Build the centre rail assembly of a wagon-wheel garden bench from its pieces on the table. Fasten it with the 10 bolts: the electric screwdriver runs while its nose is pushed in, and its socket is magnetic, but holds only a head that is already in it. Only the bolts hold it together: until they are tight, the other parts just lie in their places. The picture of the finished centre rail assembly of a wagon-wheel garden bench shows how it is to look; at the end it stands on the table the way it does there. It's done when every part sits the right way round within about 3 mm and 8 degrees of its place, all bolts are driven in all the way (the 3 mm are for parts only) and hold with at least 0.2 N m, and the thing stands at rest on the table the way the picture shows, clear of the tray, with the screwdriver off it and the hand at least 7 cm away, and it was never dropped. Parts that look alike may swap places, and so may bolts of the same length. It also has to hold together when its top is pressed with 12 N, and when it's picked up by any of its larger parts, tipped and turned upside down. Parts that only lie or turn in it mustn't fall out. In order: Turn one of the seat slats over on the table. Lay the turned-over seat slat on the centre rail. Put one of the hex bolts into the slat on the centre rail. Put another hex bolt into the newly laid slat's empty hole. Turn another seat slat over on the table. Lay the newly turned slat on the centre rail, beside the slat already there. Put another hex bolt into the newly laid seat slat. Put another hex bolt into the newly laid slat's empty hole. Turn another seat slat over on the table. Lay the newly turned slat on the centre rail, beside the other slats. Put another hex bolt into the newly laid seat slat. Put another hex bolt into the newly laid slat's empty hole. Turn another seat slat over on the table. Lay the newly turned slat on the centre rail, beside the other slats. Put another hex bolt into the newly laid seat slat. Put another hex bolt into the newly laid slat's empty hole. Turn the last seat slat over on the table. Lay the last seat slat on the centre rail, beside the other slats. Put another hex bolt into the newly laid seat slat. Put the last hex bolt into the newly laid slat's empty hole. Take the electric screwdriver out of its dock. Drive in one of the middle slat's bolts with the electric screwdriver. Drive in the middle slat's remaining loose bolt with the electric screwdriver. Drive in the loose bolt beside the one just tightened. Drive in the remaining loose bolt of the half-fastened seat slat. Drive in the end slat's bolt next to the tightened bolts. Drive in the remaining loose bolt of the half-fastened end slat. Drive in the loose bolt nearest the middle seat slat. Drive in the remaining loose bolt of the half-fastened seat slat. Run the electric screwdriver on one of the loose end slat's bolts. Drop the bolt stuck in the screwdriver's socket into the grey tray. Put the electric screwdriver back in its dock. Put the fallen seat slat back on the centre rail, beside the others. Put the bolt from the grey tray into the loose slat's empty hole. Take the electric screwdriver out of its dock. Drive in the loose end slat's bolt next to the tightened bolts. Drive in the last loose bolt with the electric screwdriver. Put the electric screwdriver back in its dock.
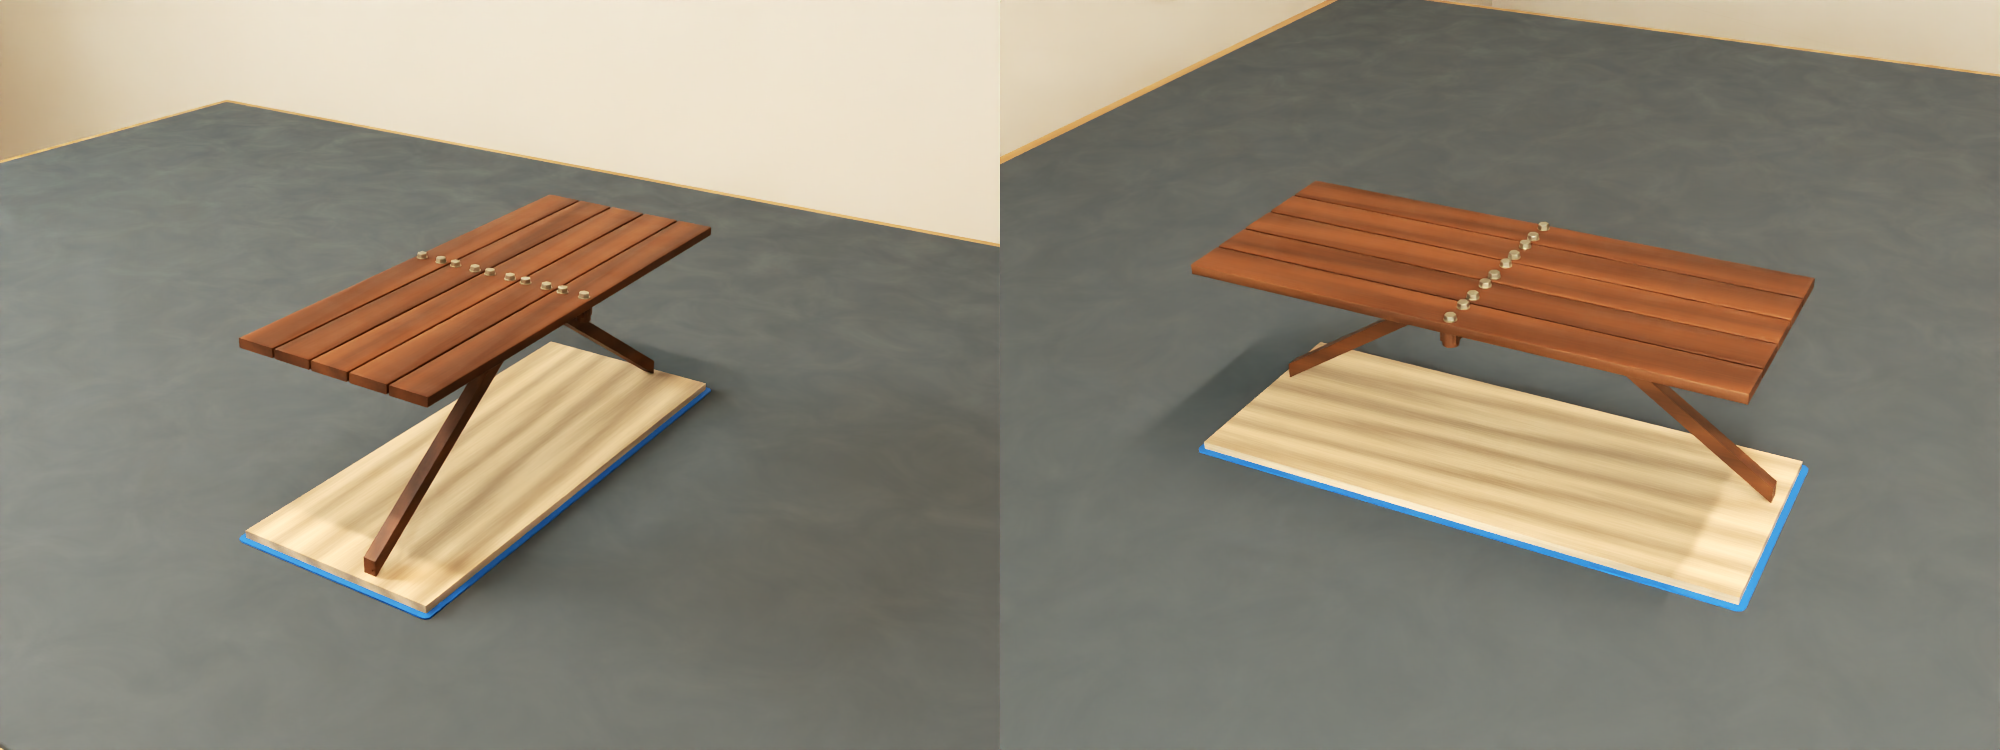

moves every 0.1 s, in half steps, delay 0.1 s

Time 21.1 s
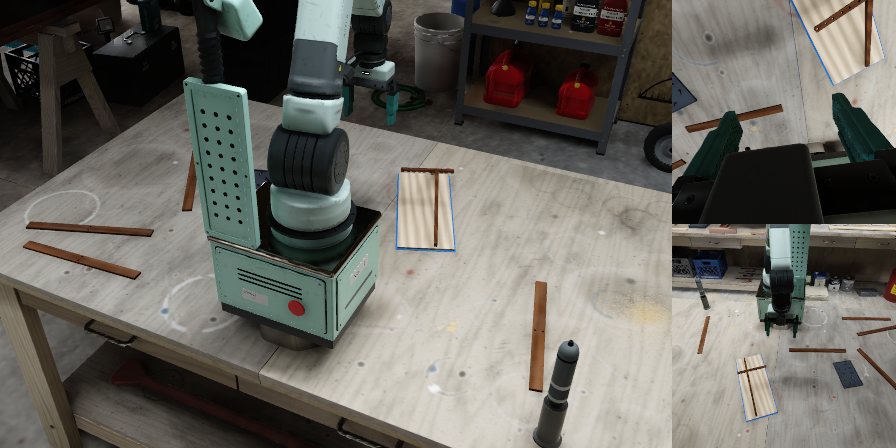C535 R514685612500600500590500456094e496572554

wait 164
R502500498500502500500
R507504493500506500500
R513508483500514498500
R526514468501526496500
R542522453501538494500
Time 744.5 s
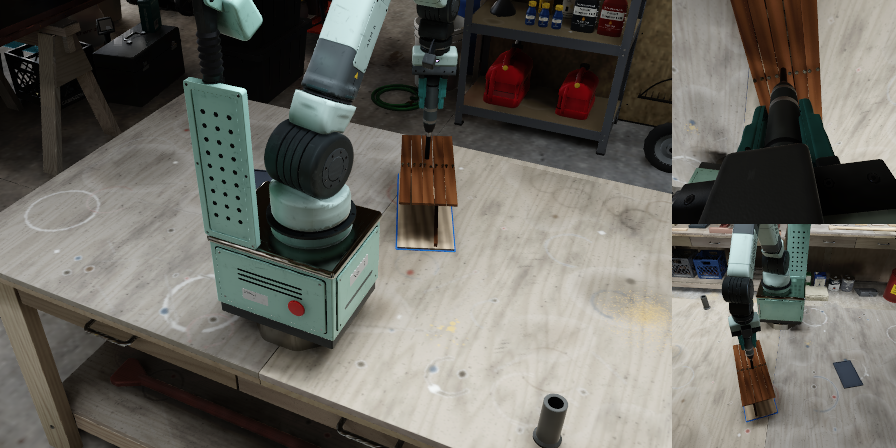C535 R549681619500600500600500493031e515579558

R496500489498502500500
R495502487
R496504489
R496504493
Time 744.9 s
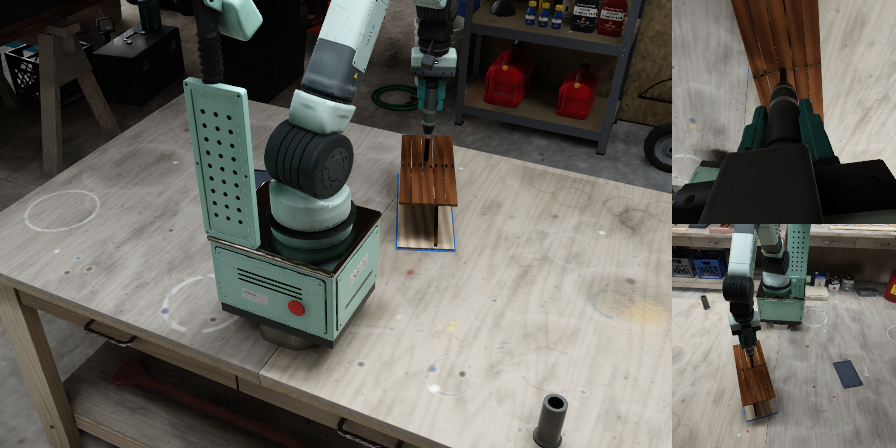C535 R548682617500600499600500493031e515578557

R497502496
hold
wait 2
R500500500
R500502500
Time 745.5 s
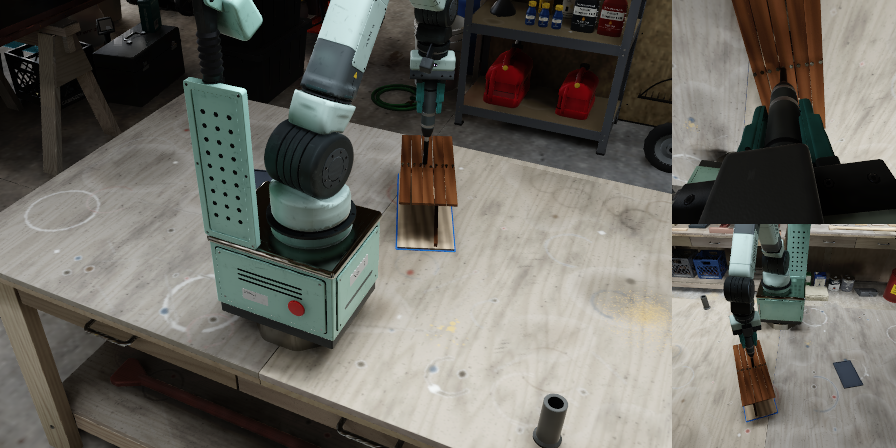C535 R548682616500600499600500493031e515578557

R500502500
hold
R500500502
hold
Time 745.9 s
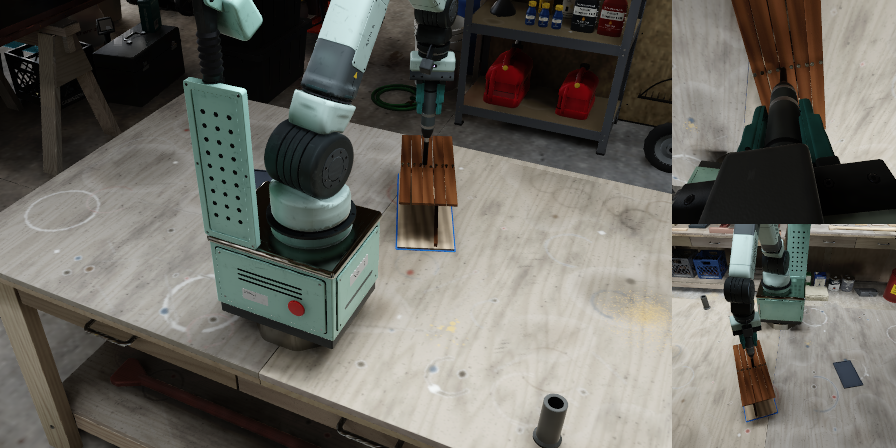C535 R548683616500600499600500493031e515578558

hold
R500498500
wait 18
R498500500
hold
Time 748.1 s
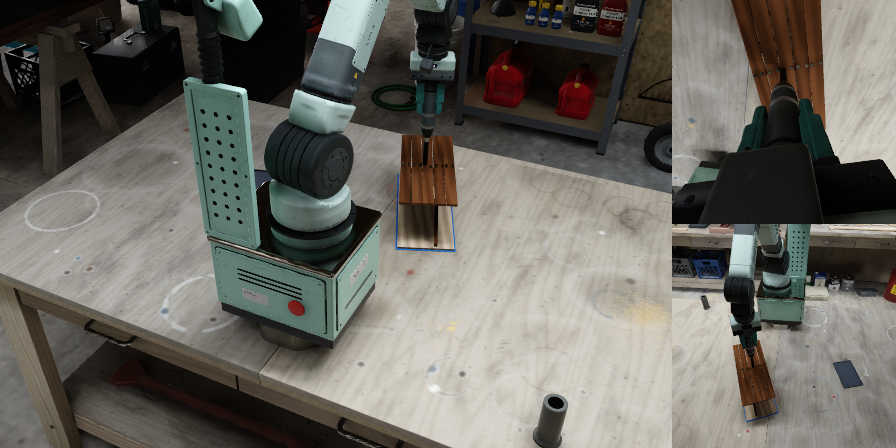C535 R548683616500600499600500493031e515578558

R498502500
R500504500
R500506500
hold
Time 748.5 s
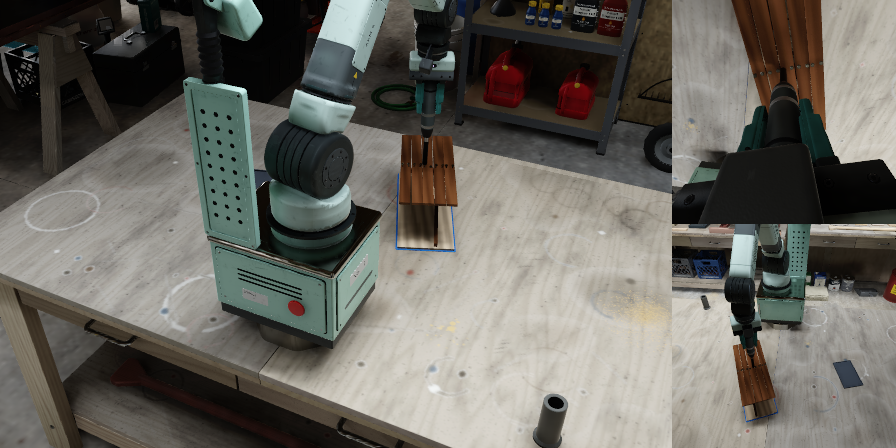C535 R547683616500600499600500493031e515578558

R500508500
hold
hold
R498508498
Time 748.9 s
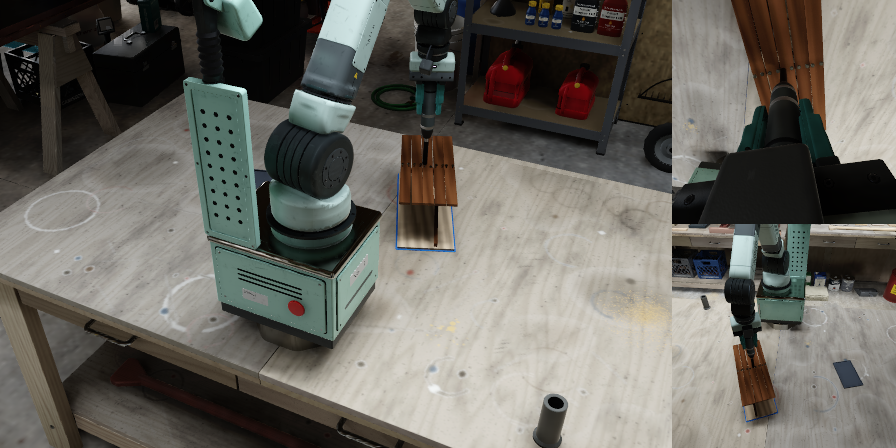C535 R548683616500600499600500493031e515578558

hold
R498508498
hold
hold
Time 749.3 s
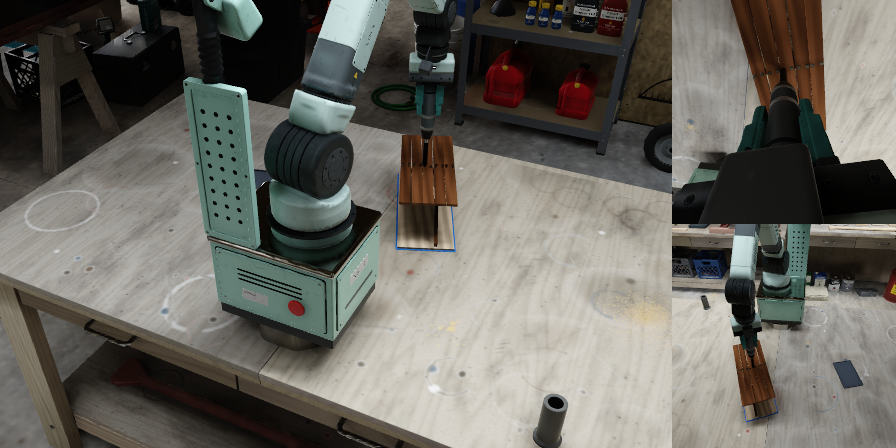C535 R547684616500600499600499493031e515578558

hold
hold
hold
hold
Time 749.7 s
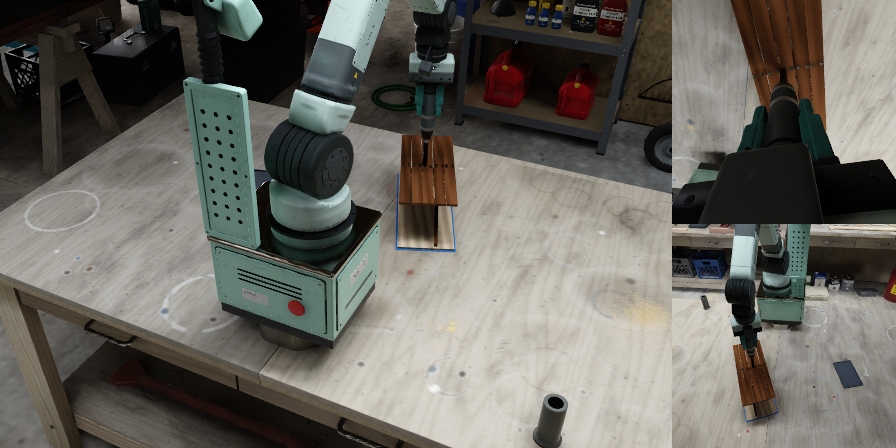C535 R547684616500600499600499493031e515578558

R498508498
hold
R498508498
hold
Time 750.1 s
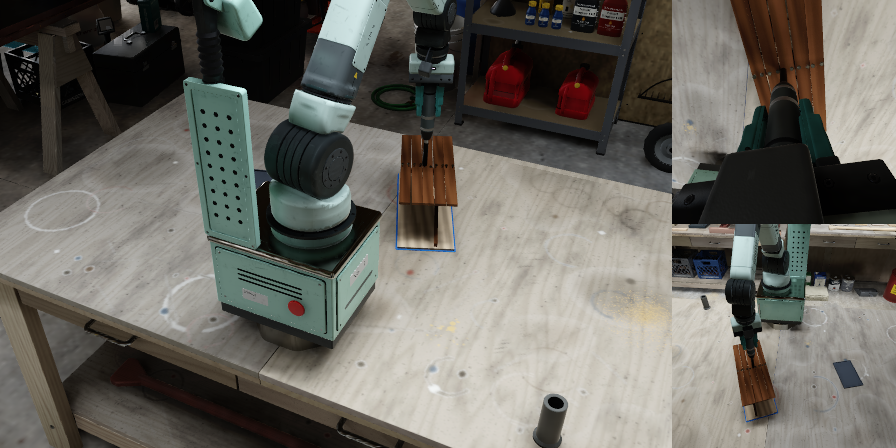C535 R547684616501600499600499493031e515578558

R500508500
hold
hold
hold
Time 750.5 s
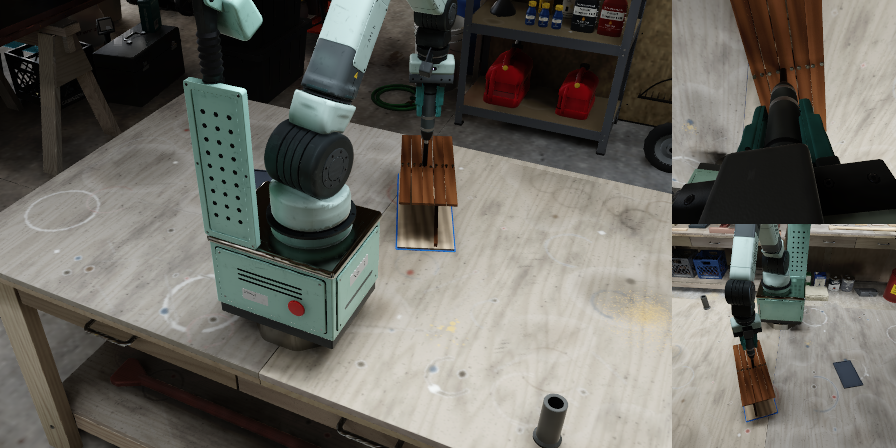C535 R548685616500600499600500493031e515579558

hold
hold
hold
hold
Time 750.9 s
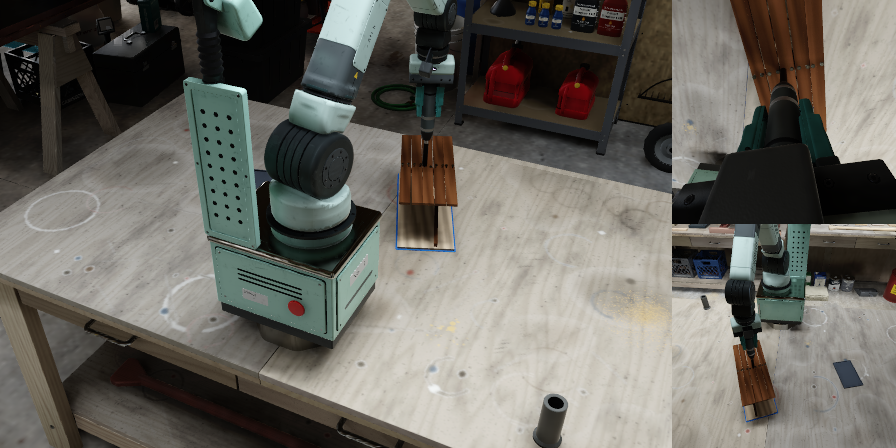C535 R548685616500600499600500493031e515579558

R500508500
hold
R500508500
hold
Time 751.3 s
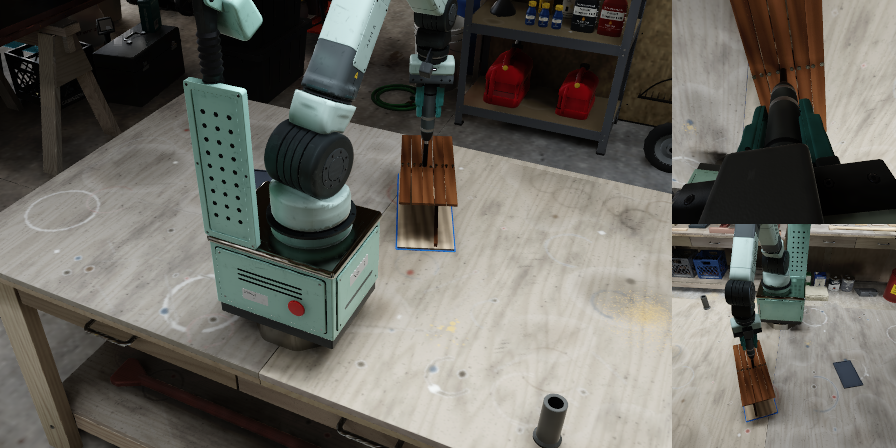C535 R548685616500600499600500493031e515579559

hold
hold
hold
R498508500
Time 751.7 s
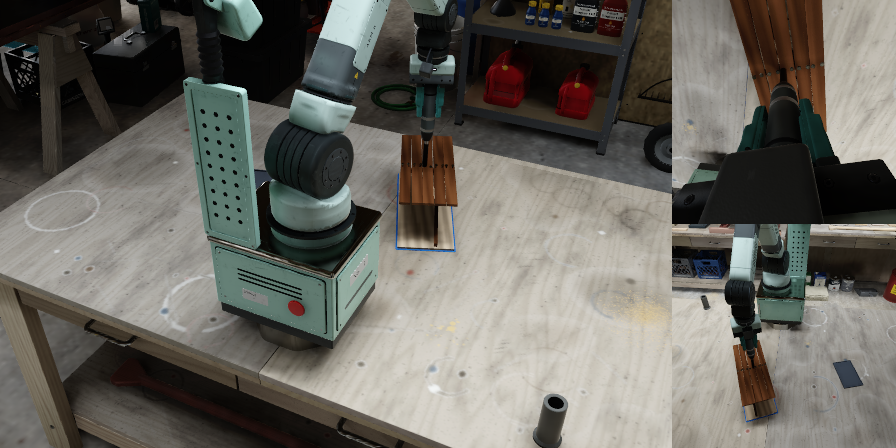C535 R548685616500600499600500493031e516579559

hold
R500508500
R502506498
hold
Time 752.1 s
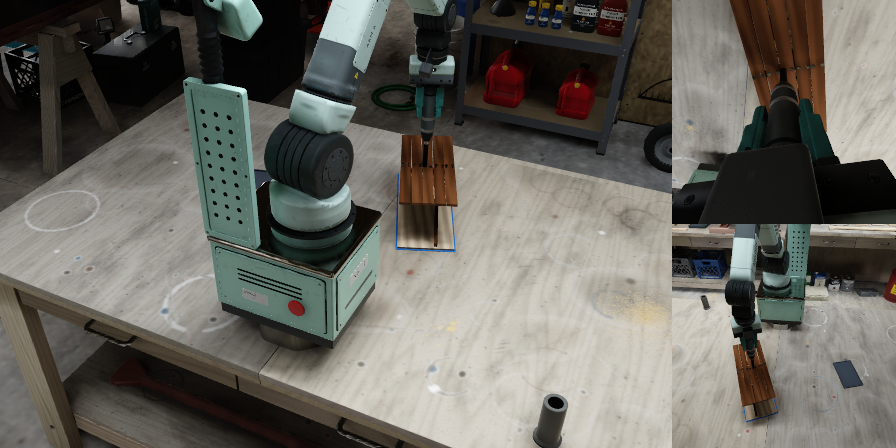C535 R548685616500600499600500493031e516579559

hold
R500506500
R500508500
hold
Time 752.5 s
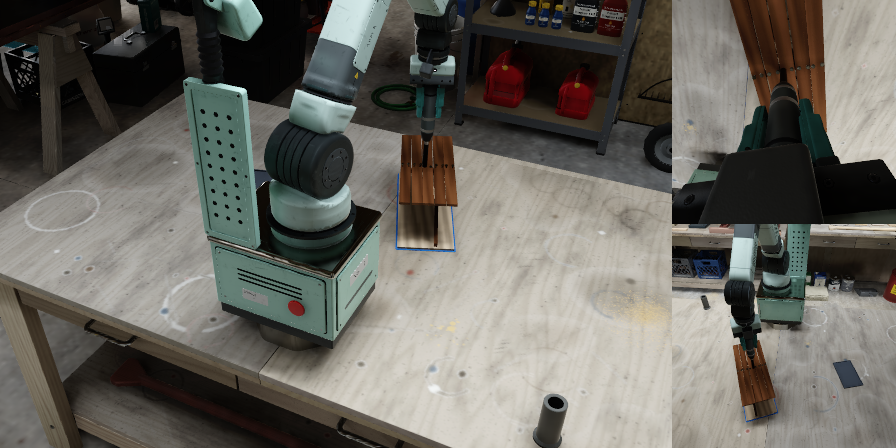C535 R548685616500600499600500493031e516579559

hold
hold
R500508498
hold
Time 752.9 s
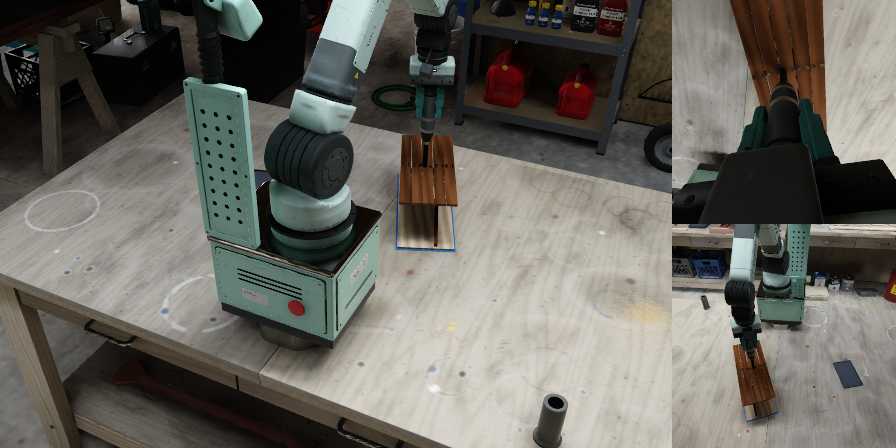C535 R548685616500600499600500493031e516579559

R498494500
R498474502
R495468505
R494474511
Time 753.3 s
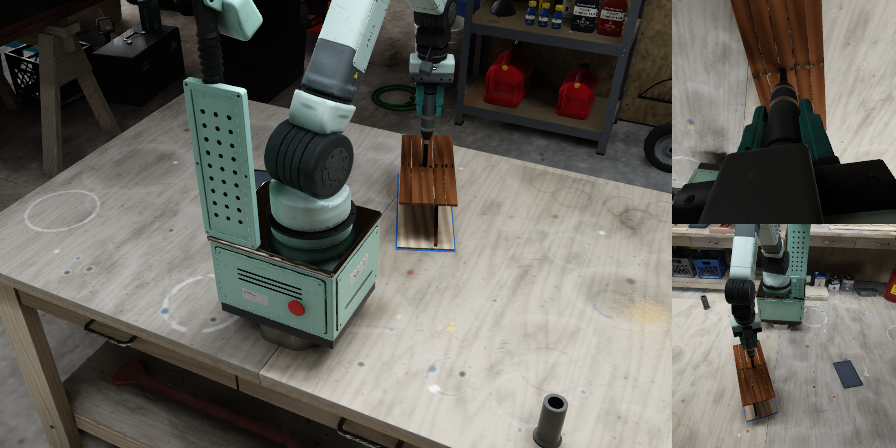C535 R547683617500600499600500493031e514578558

R492490512502498500500
R493500514
R496502509
hold
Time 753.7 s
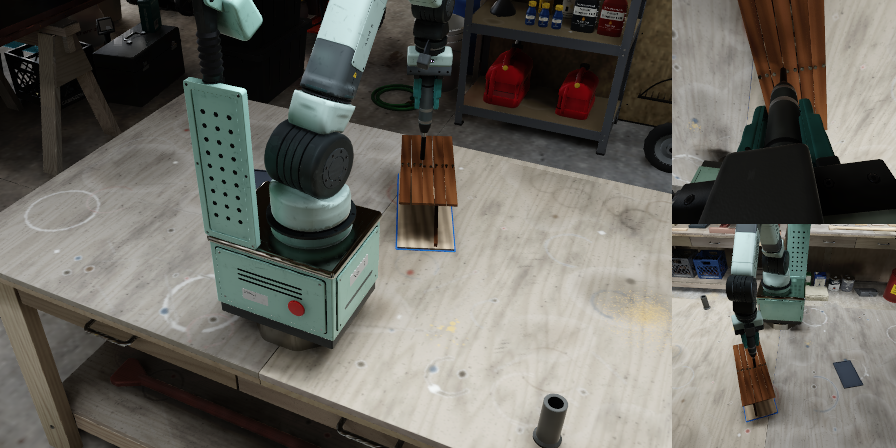C535 R546681619500600500600500493031e514578558

hold
R500498500
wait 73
R500500500
R503502495
R507502493498502500500
R508502490
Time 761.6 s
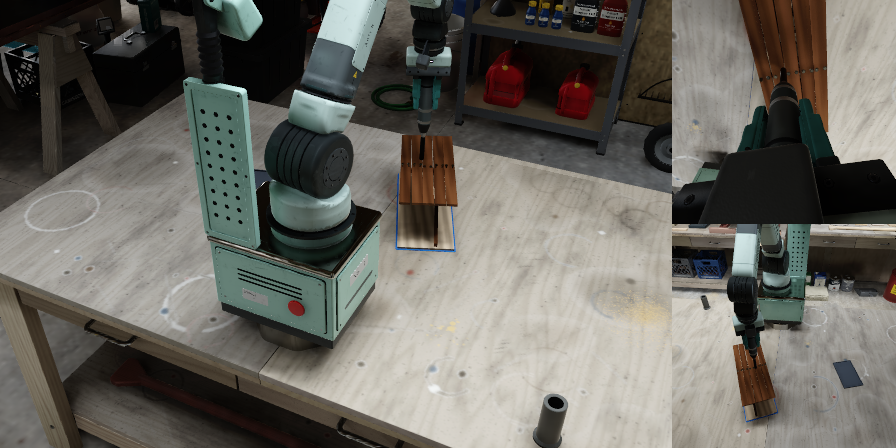C535 R546682619500600500600500493031e514578558

R507502493
R505500495
hold
hold
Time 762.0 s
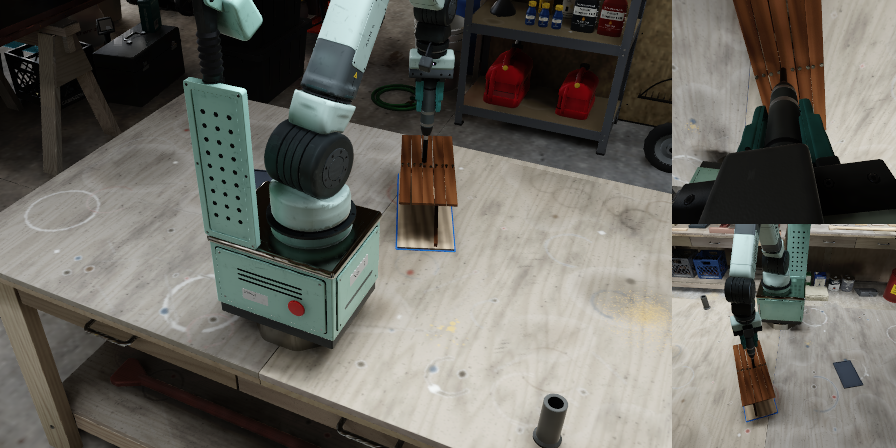C535 R547682617500600499600500493031e515578558

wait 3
R500502500
R500504500
R500506500
R500504500
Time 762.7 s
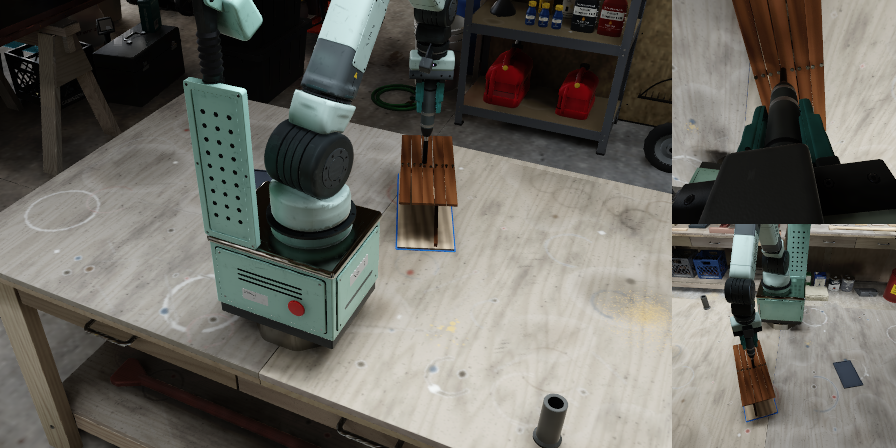C535 R548683617500600499600500493031e515579558

R502502500
hold
R500500500
R496500499
